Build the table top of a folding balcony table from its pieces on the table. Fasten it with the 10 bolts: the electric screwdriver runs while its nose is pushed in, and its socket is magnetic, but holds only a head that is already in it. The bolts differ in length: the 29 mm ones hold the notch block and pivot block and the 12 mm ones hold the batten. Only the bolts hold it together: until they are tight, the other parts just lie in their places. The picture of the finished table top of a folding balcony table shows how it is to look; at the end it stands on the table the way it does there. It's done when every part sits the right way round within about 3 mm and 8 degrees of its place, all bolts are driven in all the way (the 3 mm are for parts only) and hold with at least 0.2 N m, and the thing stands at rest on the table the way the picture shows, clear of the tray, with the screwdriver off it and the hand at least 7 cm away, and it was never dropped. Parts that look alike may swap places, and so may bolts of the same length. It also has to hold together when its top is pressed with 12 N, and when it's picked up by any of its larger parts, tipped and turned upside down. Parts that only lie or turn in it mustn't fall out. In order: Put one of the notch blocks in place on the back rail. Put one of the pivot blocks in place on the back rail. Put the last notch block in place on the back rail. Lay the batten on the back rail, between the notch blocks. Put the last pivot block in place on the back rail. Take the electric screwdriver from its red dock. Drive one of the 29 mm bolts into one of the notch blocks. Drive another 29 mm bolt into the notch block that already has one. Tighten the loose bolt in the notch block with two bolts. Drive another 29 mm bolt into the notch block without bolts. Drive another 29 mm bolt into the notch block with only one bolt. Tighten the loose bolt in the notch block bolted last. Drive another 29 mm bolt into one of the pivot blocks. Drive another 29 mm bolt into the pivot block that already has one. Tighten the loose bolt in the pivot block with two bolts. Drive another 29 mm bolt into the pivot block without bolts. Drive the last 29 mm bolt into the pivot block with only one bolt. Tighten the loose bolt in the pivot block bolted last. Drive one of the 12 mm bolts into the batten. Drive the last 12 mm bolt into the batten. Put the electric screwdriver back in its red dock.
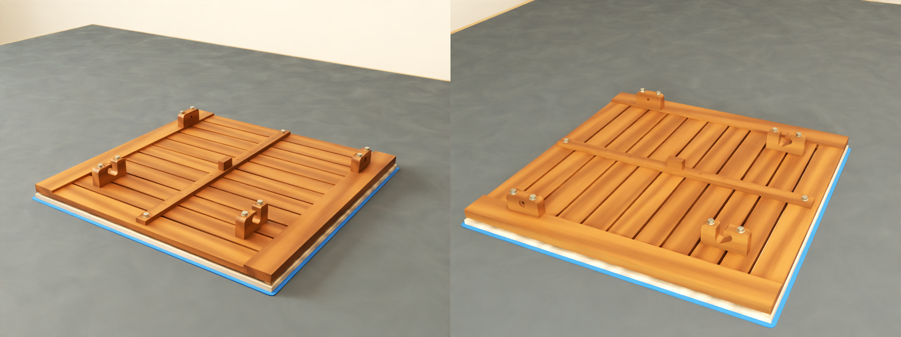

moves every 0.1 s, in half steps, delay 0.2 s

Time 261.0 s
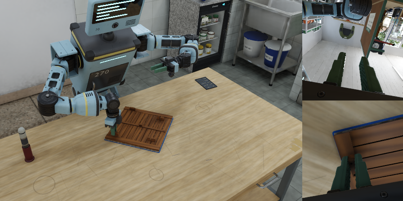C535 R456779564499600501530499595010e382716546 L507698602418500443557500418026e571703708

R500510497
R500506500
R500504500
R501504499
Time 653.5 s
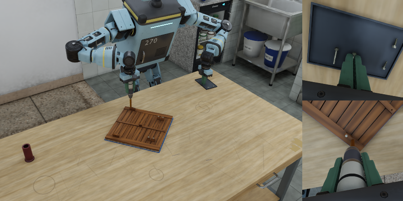C535 R476750628501600498418500443031e398689636 L602787715500600499548500412002e638705778

hold
hold
hold
hold
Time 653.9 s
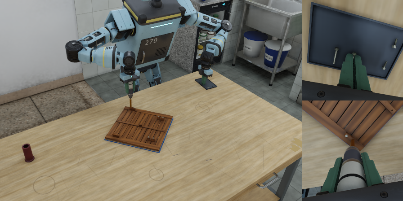C535 R476750628501600498418500443031e398689636 L602787715500600500548500412002e638705778

hold
hold
hold
hold
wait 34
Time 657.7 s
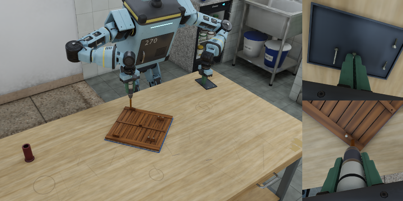C535 R476750628501600498418500443031e398689636 L602787715500600500548500412002e638705778

hold
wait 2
R499504501 L500496500
R499502501 L500486500
R497498500 L499472496499506501500
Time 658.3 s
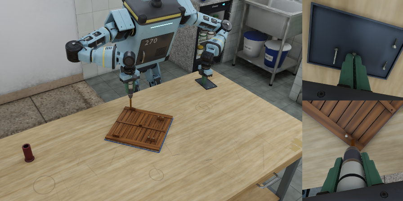C535 R476750628501600498418500443031e398689636 L602786715500600500548500412002e638704778

R497492500 L492462488494518505500
R497486500 L483460475488532511500
R499472501 L471464459481548517500
R504462502 L463472447475562520500
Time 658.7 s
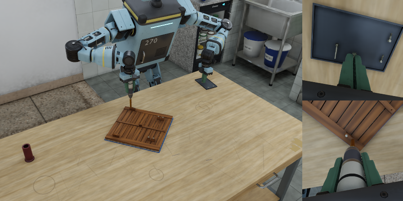C535 R475749628502600498418501443031e397688636 L601780713497600497540498408002e639701779

R510456502 L460480437469568520500
R524452503 L460484434464570519500e504500480
R539456505 L460484434458570516500
R554464506 L461484436454568512500
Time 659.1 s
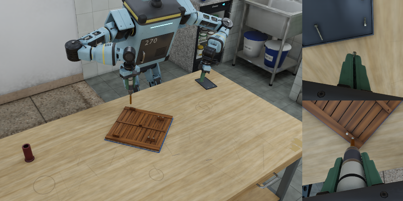C535 R476740628501600498418500443031e400688634 L593774701478596483496481402002e640701776

R562470506e570524456 L461484438451566509500
R568476507 L459484440447564507500
R570478507 L461484438443560505500
R569482508e580506461 L462484440443556503500
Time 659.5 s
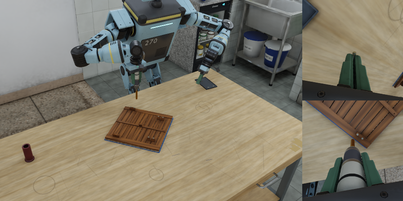C535 R488733629501600498418500443031e414694624 L584771687458585468453449428002e639703771

R568478507e573480464 L462478440441552500500
R565476504e567468470 L462476443436548498500
R563476505e564464475 L463476444434546495500e481546482
R563478505e564470478 L463480444432542493500e468570488
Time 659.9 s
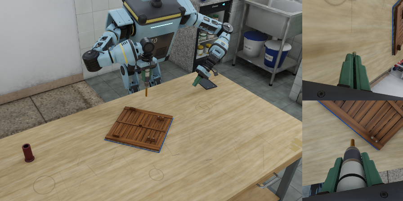C535 R503729631501600498418499443031e431692617 L576766674441567456434428479002e637709766

R566478508e566468481 L464480441431538492500e455584489
R567480509 L466480441430532490500e444592488
R566478508e566472489 L468478440426528489500
R565476506501500499500e561462493 L466478441421526487500
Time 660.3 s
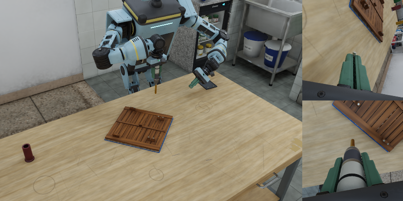C535 R517724632501600498418500443031e446685613 L568762661429546447432435535002e628726763

R566474505 L462476440421520487500
R566478508 L461480441427514487500
R566478511 L458484444438510488500
R564482515e562468506 L457488449454506490500
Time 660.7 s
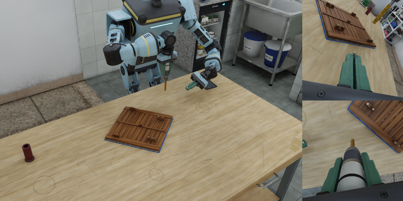C535 R533719634501600499418500443031e460680612 L560756647421517441439479576002e614741755

R557494516e553464509 L456496456473504494500
R546504515 L461502465489500497500
R530508513 L472504477497500500500
R516508509 L482504489
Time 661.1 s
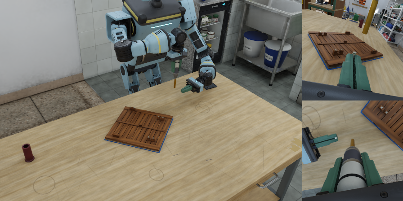C535 R545717637501600499418500443031e473675614 L552755638420507441441499581002e603746746

R507502505 L492502494
L496500498
hold
hold
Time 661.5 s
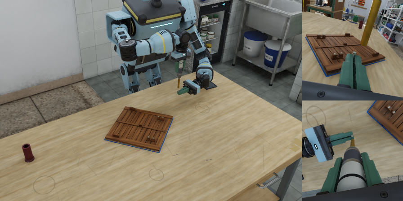C535 R548719638501600499418500443031e475675614 L548756635420507441441500580002e602747744

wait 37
R500500500
R500504497
R502506496
R503506495
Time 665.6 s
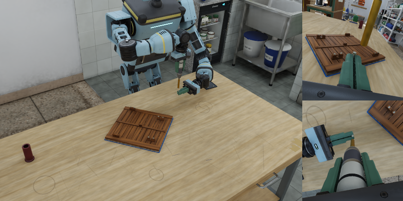C535 R548719638501600499418500443031e475676614 L548756635420507441441500580002e602747744

R504506496
R503506495
R503504495
R502504493
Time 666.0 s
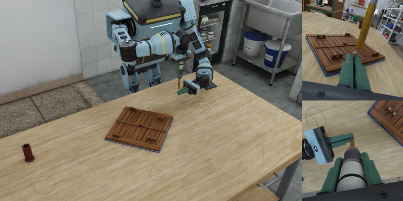C535 R549721637501600499418500443031e475676614 L548756635420507441441499580002e602747744

R500506494
R500506494
R502504496
R500502497
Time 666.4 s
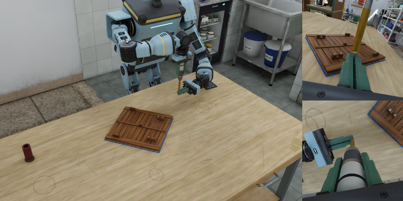C535 R549722635501600499418500443031e475677614 L548756635420507441441500580002e602747744

R499502501
R500500506
R501500507
R498500507
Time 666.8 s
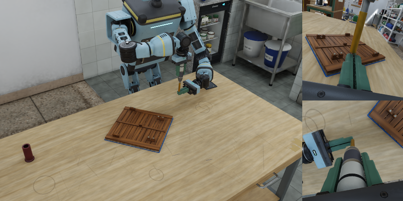C535 R549723636501600499418500443031e475678614 L548756635420507441441499580002e602747744

hold
R496502501 L500498500
R496502498
R497502497
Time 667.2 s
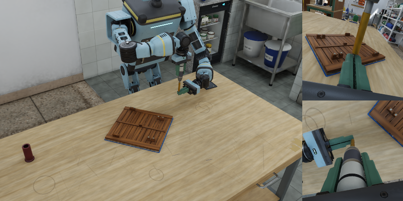C535 R549723636501600499418500443031e475678614 L548756635420507441441499581002e602747744

R499500496
R500502497
R503502497
R506502500
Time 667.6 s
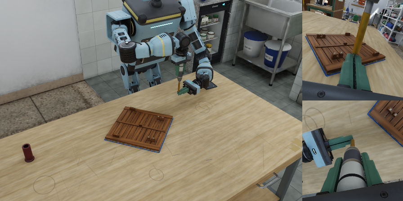C535 R549723636501600499418501443031e474678614 L548756635420507441441499580002e602747744

R505502503
hold
R501502504
R500502503
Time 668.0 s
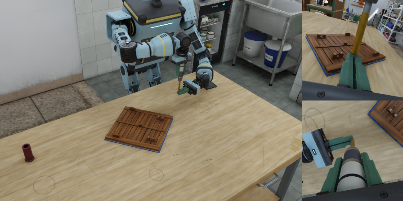C535 R549723636500600499418500443031e475678614 L548756635420507441441499580002e602747744

R499502501
R497504500
R497504500
R499504499
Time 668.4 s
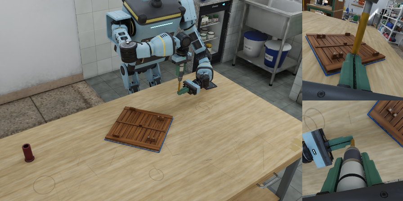C535 R549723636501600498418500443031e475678614 L548756635420507441441499580002e602747744

R500504497
R501506499
R501508501
R500508503
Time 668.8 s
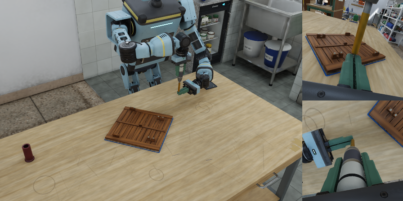C535 R549723636501600499418500443031e475678614 L548756635420507441441499580002e602747744

R500510503
R500510500
R500512500 L500496500
hold
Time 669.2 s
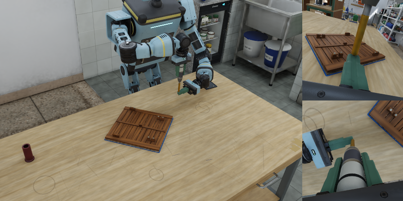C535 R549724636501600499418500443031e475678614 L548756635420507441441499581000e602747744

R501506501
R501500501
R501498501
hold
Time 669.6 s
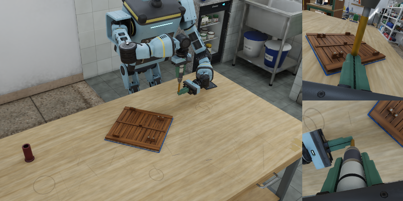C535 R549725636501600499418500443031e475679614 L548756635420507441441499581000e602747744

hold
hold
hold
hold
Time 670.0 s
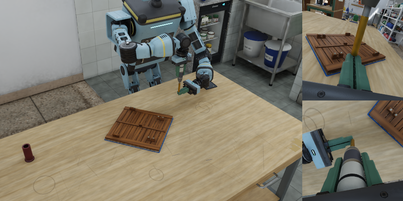C535 R549724636501600499418500443031e475678614 L548756635420507441441500580002e602747744

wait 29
L500498500499500501514
L500498500499500501510
L499500501500500500500
hold
L501502501
